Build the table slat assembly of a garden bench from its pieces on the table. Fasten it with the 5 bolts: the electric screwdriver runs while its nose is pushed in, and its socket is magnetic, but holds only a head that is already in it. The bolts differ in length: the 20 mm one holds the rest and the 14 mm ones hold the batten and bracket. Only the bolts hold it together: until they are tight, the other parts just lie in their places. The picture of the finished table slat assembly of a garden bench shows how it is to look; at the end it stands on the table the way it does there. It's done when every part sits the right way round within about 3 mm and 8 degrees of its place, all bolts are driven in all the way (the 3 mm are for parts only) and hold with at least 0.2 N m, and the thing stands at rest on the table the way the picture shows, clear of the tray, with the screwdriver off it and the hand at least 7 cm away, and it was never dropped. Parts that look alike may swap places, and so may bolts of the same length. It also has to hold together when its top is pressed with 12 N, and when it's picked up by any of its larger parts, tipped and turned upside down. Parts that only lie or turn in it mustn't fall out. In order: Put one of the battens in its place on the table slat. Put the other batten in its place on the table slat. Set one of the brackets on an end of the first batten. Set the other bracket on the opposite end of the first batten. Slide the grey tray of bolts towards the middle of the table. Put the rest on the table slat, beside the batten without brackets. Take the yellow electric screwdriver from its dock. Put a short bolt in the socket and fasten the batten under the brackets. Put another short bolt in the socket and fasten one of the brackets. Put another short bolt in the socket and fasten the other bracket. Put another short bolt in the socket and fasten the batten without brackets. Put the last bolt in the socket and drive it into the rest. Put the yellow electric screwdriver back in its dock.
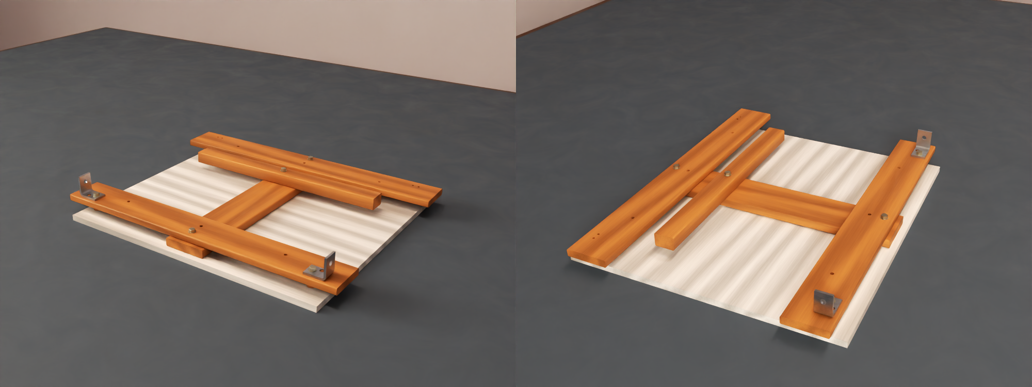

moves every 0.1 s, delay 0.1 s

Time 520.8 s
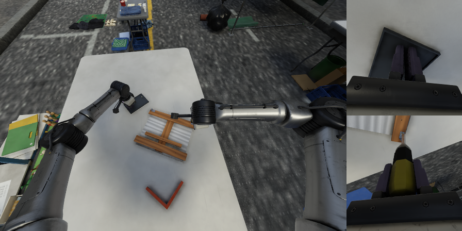C562 R529626310507594534485468593032e607575285 L430669355500600499416500554005e403606279 E500562

hold
hold
hold
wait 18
R499496500 L500499501
R498492500500500501500 L500497501
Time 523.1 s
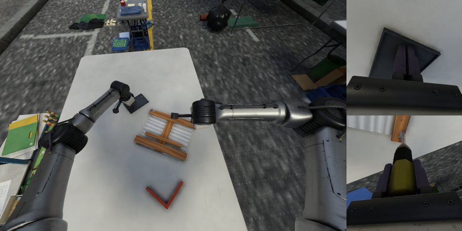C562 R529626310507594534485468593032e607575285 L430669354500600499416500555002e402606279 E500562

R492486502499500503500 L501491499501501499500
R484480503498501505500 L500486497502502498500
R473475504497502508500 L500481493505504496500e480501488
R464471505496503511500 L499476488508506493500
R457470505495504513500 L500473482512509489500
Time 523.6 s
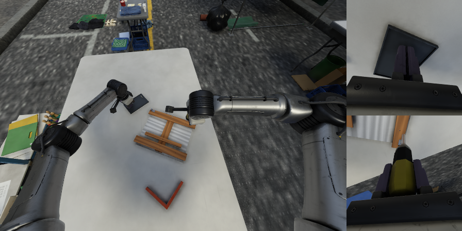C562 R521617311500595530489470595032e603572287 L430663353504600505419500558002e398605277 E500562

R453471506495504514500 L500470477515512486500
R451471506495504514500 L500470473518515485500
R451471506494503514500 L500469471519515485500
R451471506494503514500 L501469471521515486500
R452471507494504514500e468495509 L501468471522514487500
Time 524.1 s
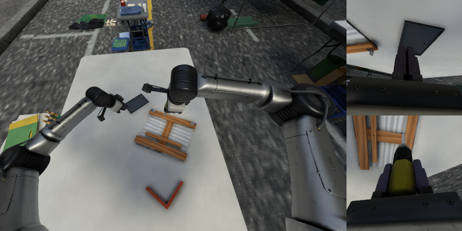C562 R497602314478595520502480598032e589570293 L430647340530591530434497575002e376605258 E500562

R452470507494504514500 L501468471523513487500
R452470507493504514500 L501467471524512488500
R453472506493503514500 L501469473523511489500
R456475506494503513500 L502472475522510490500
R465482505496502510500 L504478481518508492500
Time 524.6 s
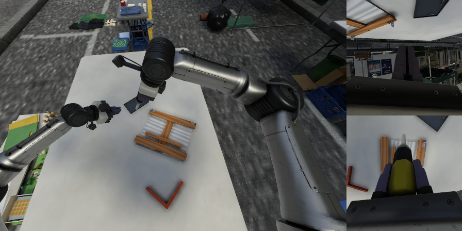C562 R472587317456589511512494599032e571569297 L431630325555565553449476583002e360598235 E500562

R474490503497502507500 L506484489513505495500
R484497502498501504500 L509491497508503497500
R492500501 L510497503504502498500
R497501501 L509500505
L507501505
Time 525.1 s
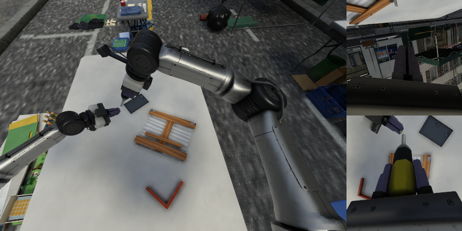C562 R461584319449586508514499599032e561569297 L435624322563551558453465581002e357596229 E500562

L505501503
hold
hold
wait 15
L500499501
L501497501
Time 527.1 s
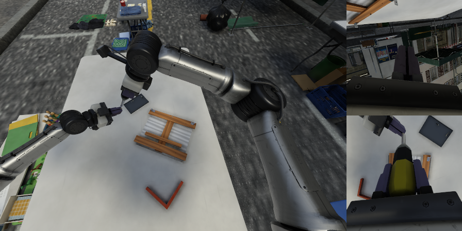C562 R461584319449586508514499599032e561570297 L437625323563551558453465581002e358598230 E500562

L501495500
L502493500e499495502
L503491500
L503491501
L503492500
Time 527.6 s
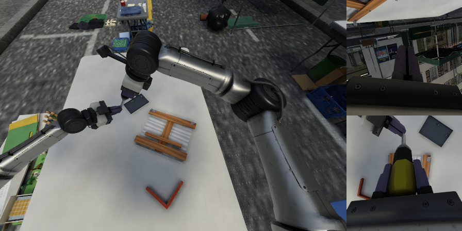C562 R461584319449586508514499599032e561570297 L438621323563551558453465581002e358596231 E500562

L502495500
L502497499
hold
hold
hold
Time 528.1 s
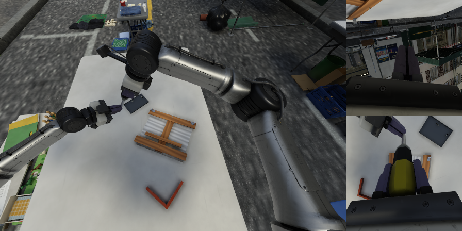C562 R461584319449586508514499599032e561569297 L439620322563551558453465581002e358596231 E500562

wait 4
L500498500
L501497500
L502496500
L503495500
L503494500
hold
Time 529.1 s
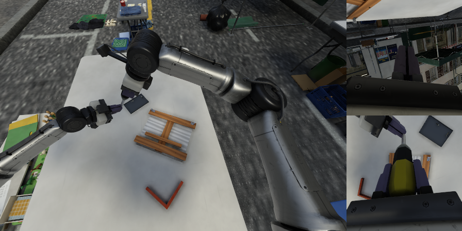C562 R462584319449586508514499599032e561569297 L439619322563552558453465581002e358596232 E500562

L502496500
hold
L502497500
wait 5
L501498500501500499514
L501498500501500499512
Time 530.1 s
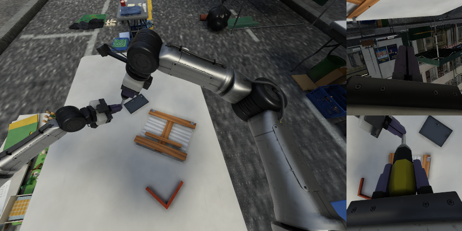C562 R462584319449586508514499599032e561569297 L439618322563552558453465581001e358596232 E500562

hold
hold
hold
hold
hold
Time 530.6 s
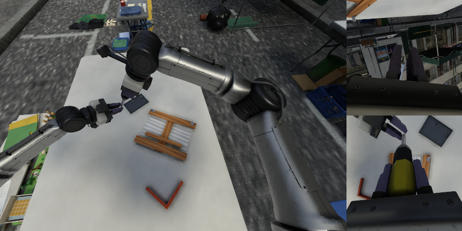C562 R461585319449586508514499599032e561570297 L440617322563551559453465581013e358596232 E500562

hold
hold
hold
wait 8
R501498500 L498500499
R502496500 L495499497
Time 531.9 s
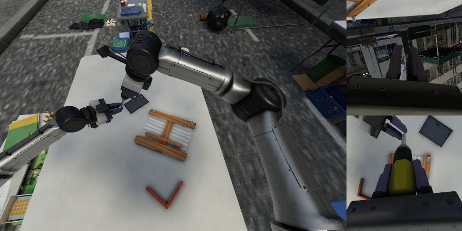C562 R461584319449586508514499599032e561570297 L440618322563551559453465581013e358596232 E500562

R504498503499502499500 L489498493500500501500
R506502506498503497500e501494500 L484498490500501502500
R508512512496506493500 L481497488502503505500
R509521518494508489500 L481496487504506510500
R510532523493511486500 L485496488506510517500
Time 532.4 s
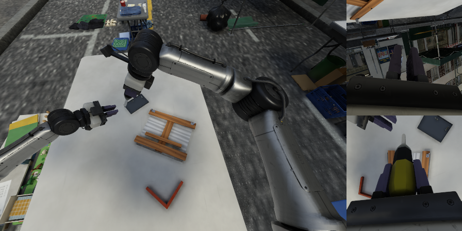C562 R464587321454589508519501598032e561569297 L434618318562552558455463581013e355591226 E500562

R510538527493513484500 L488495490508513523500
R511541529494514483500 L492495492509516526500
R511541529494514483500 L494495492509518528500
R510540527495513484500 L494495492509520529500
R509538523497511486500 L494495492508521529500
